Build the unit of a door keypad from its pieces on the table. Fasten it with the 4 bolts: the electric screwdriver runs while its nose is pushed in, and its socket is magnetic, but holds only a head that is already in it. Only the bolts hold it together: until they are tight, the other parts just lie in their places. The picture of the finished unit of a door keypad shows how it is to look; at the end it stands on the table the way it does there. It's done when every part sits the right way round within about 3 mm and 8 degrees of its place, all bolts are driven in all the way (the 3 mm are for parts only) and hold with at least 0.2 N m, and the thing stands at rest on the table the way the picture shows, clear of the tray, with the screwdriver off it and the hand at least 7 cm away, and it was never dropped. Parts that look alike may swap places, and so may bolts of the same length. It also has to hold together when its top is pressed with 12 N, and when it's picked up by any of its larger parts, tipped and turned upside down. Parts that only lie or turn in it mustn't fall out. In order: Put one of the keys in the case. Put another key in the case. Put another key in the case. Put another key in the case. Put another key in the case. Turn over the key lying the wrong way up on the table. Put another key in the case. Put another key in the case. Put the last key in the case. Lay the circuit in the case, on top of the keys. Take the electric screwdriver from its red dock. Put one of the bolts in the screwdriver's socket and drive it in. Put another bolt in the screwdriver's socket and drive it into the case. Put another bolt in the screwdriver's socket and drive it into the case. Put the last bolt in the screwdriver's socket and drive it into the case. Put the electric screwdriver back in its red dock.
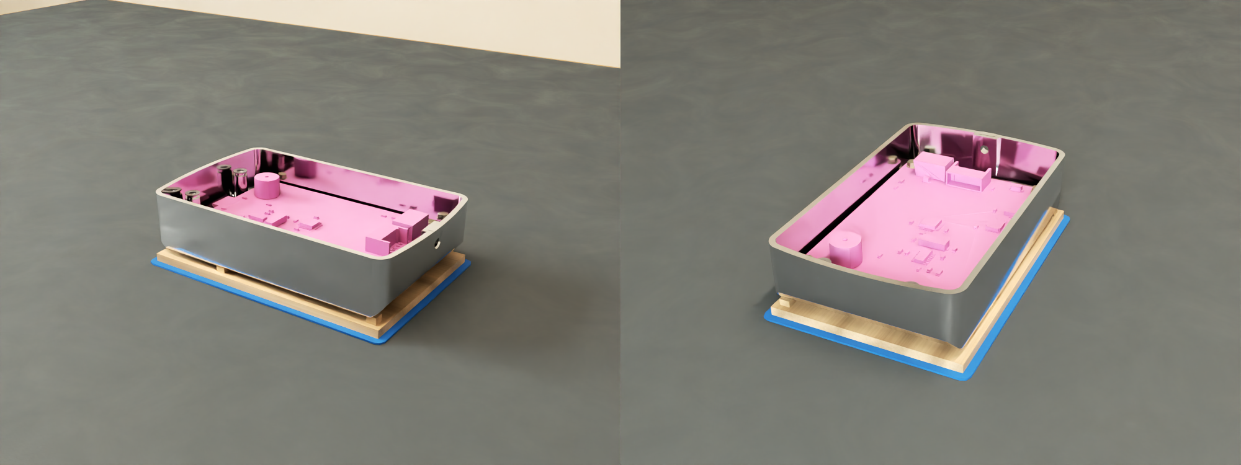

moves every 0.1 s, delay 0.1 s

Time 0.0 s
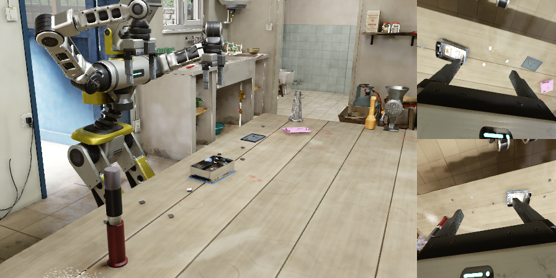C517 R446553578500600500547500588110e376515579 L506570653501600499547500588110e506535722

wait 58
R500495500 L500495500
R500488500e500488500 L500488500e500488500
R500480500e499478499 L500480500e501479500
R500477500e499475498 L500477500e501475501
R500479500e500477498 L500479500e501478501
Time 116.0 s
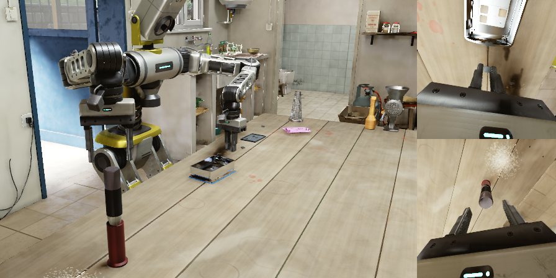C517 R446579461500600499402499481069e413539523 L521627625500600499424501564017e545557694

L467500467499496500500
L469501469499497500500
L475504475500497500500
L481508481
L489508489
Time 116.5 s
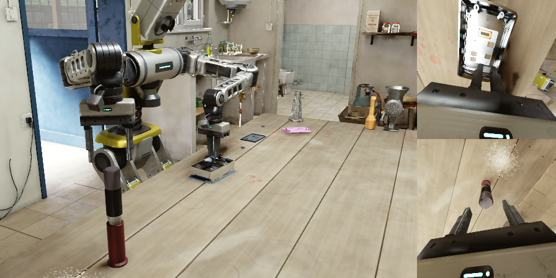C517 R446579461500600499402499481069e413539523 L504628609500600499420501559017e541561672

hold
L500500499
L500500500
L500500500
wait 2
L501505500500500502500
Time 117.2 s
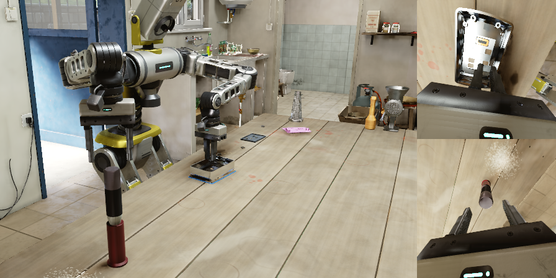C517 R446579461500600499402499481069e413539523 L502629607500600499420501559017e539562668

L501513501499500505500
L501517501499500506500
L501514500
L500511500500500501500
L499510500
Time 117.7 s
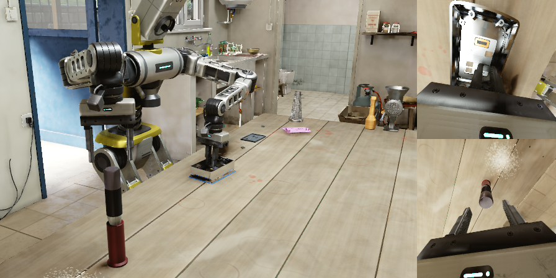C517 R446579461500600499402499481069e413539523 L503636607494600498420496560017e539567670

L500507501
L500504500
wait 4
L501503501
L501502501
L503502501
L504502501
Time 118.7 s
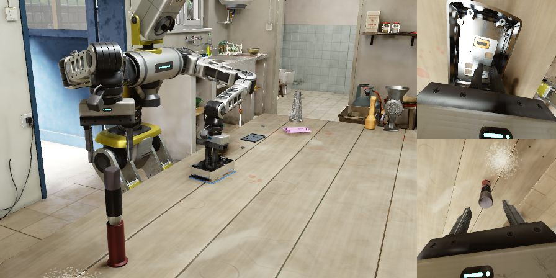C517 R446579461500600499402499481069e413539523 L503637607493600498420496560017e539568671

hold
hold
L500501500502500498500
L499502500504500497500
hold
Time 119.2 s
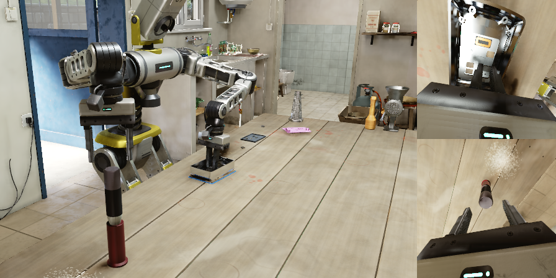C517 R446578461500600499402499481069e413539523 L504638607494600499420496559017e539568670

hold
hold
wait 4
L500501500500500500515
L500501500500500500504
hold
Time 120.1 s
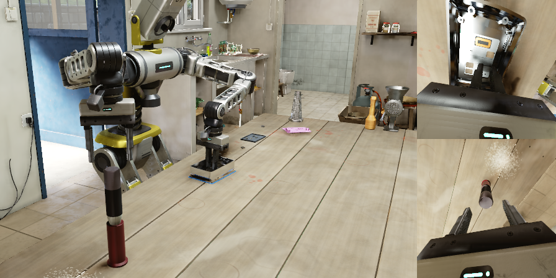C517 R446579461500600499402499481069e413539523 L504638607496600502420496559028e538567668

hold
L500500499
L500489499
L501475500
L505471512500503500500
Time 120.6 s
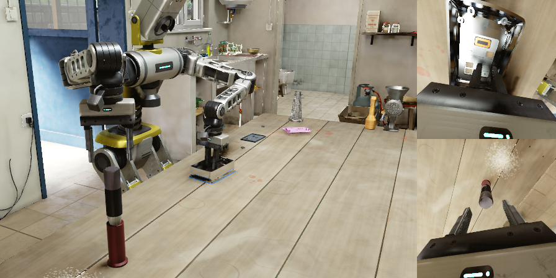C517 R446579461500600499402499481069e413539523 L503636607496600502420496559021e539566668

L511477527500508500503
L516487538499511500500
L519495544499513499505e511488547
L519500547499514499500
L519500548499514500500
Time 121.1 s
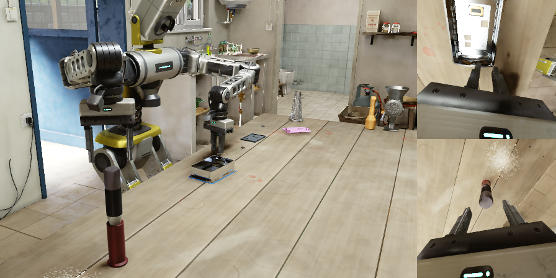C517 R446578461500600500402499481069e413539523 L510626622498600501430497571026e544559685

L520501548500514500500
L520501547500514499503
L519504545500514499500
L518507542500514499500
L515513537500513499500
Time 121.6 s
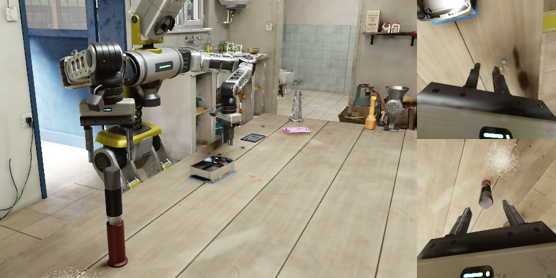C517 R446579461500600500402500481069e413539523 L521627648499600500451500587029e543555715

L512519530500511500500
L509522523500509500500
L507521517499507499504
L504513510500505499500
L501504504500502500497
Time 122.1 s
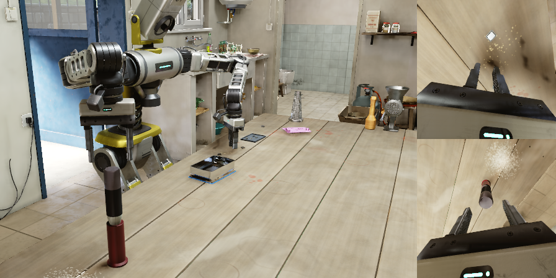C517 R446579461500600500402500481069e413539523 L528636663501600499469501595033e536557731

L500500500
hold
hold
hold
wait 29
L499500499500501502500
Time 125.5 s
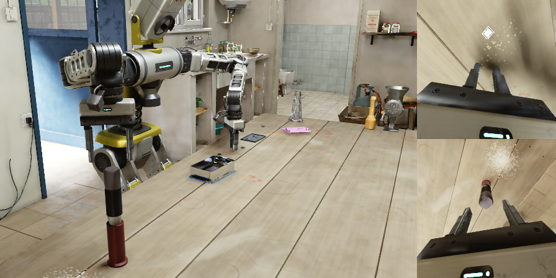C517 R446579461500600499402499481069e413539523 L528638664501600499471501596030e535557732

L495500496500505510500
L491500493500509518500
L488499492499512525500
L485498491498514529500
L485497491498515530500
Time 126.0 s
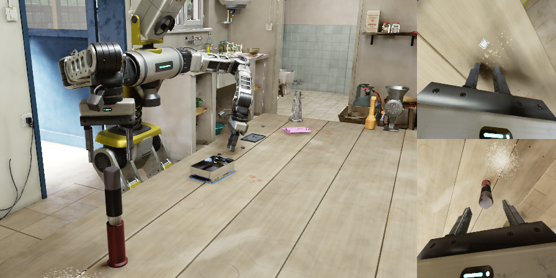C517 R446579461500600499402499481069e413539523 L524637661471596501486495599030e537557729

L486496491498515530500
L487496492498515530500e510515468
L488496493499514528500
L491496495499512524500
L491499497499509518500
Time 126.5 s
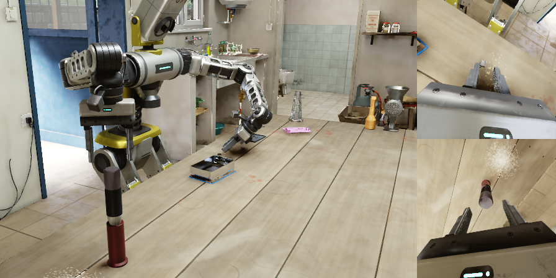C517 R446579461499600499402499481069e413539523 L517636657427567514516497599030e542565714

L490506498
L490511498500501502500
L493512499
L497510500
L499506500
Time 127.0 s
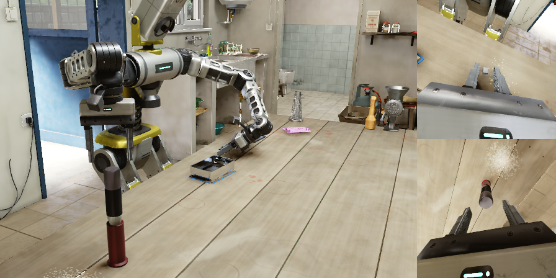C517 R446579461500600499402499481069e413539523 L512639656420558518522500597030e541571707

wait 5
L500504500
L500501499
L500499499
hold
hold
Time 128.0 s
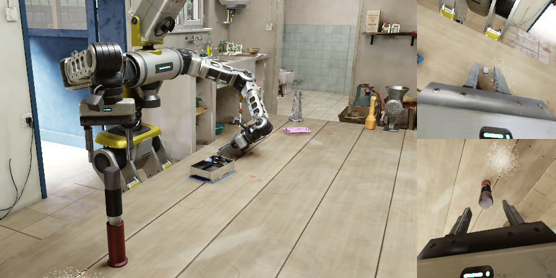C517 R446579461500600499402499481069e413539523 L512639656420558518522500597030e541572707

L500499500
L500499500500500500470
hold
hold
hold
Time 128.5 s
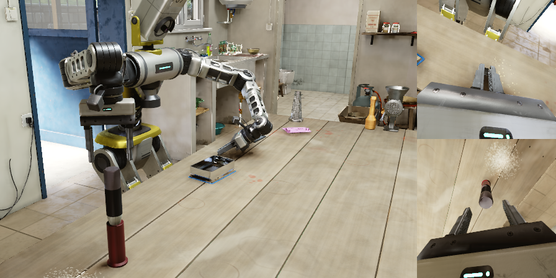C517 R446578461500600499402499481069e413539523 L512639656421558518522500597011e541571707

hold
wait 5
L500500500500499497500
L501500499501498492500
L502499499501497487500
L503499500501496484500
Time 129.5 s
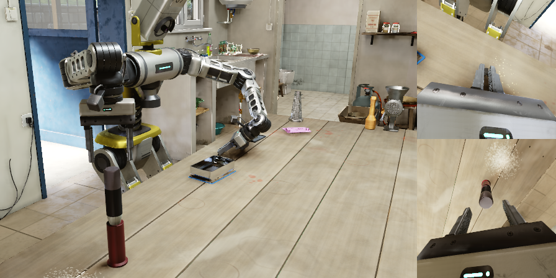C517 R446579461500600499402499481069e413539523 L512639656425564517520497598011e542570708

L504499500501495482500
L504499500502495482500
L504498499502496482500
L504498499502496483500e502485503
L505499499502495483500
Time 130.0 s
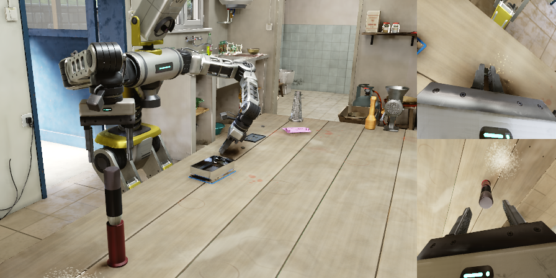C517 R446579461500600499402499481069e413539523 L514638655449585513510490599011e542563714

L506499498501495482500
L506499498501496482500
L506499498502496482500
L506500498502495482500
L506500498502495482500
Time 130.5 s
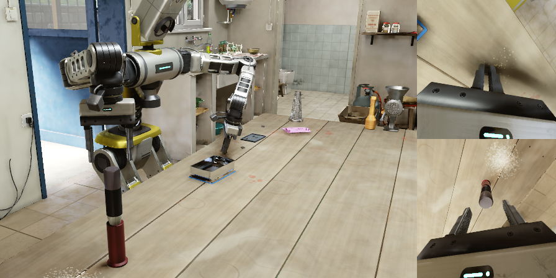C517 R446579461500600499402499481069e413539523 L518637654479597512497487599011e543557713

L506499498502496482500
L506499497501496482500
L506499497501496483500
L507499497502495483500
L507499497502495482500
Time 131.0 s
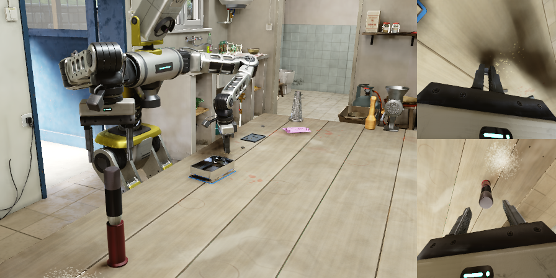C517 R446579461500600499402499481069e413539523 L521637653511598514484488598011e545556706

L506499497502496482500
L506498497502496482500
L506498497501495482500
L506499498501495482500
L506498498502496482500
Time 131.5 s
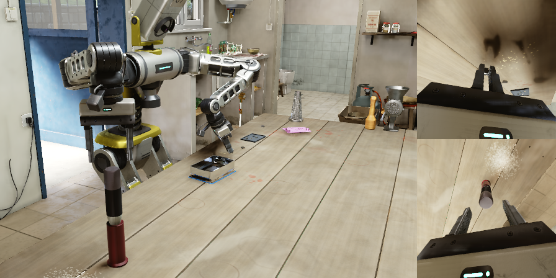C517 R446579461500600499402499481069e413539523 L524636651542589519472493596011e545558692

L505498498502496483500
L504498499502496483500
L504500498501496486500e494507476
L503502497501498491500
L503506498501499495500e496498484
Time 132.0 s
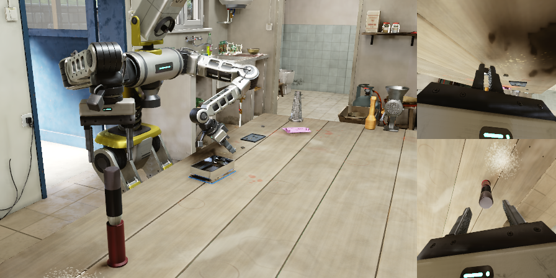C517 R446578461500600499402499481069e413539523 L527636650564573525463501593011e542563678

L502511499
L501510499
hold
L500501500
hold
